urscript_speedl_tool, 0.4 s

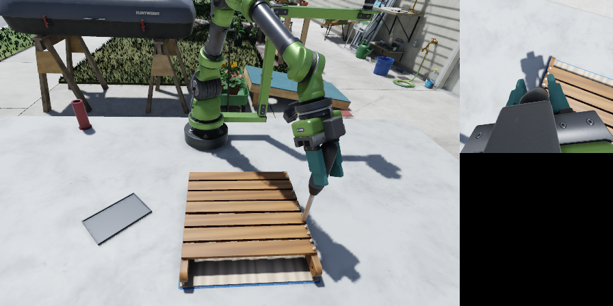R 216 331 382, 30 85 -44, -83 0 -56, 38. Camera 551, 3 60 80, 100 -5 0

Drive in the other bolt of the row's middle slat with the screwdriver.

speedl(in_tool([-0.002, 0.001, 0.001, 0.00, 0.00, 0.00]), a=5)
rq_move(255)
